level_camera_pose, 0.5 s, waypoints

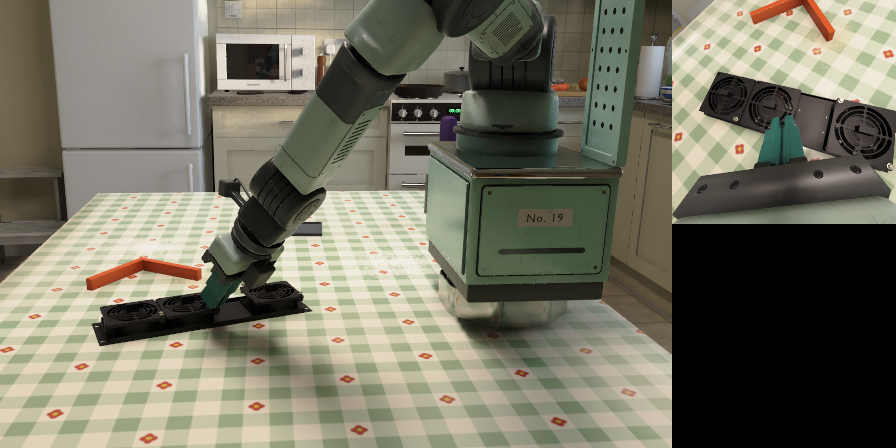R -169 355 947, -50 77 40, 63 1 78, 6. Camera 400, 0 25 97, 100 -1 0
R458589487450577540563501578006

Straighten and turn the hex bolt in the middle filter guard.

R458589486450577540563501578000
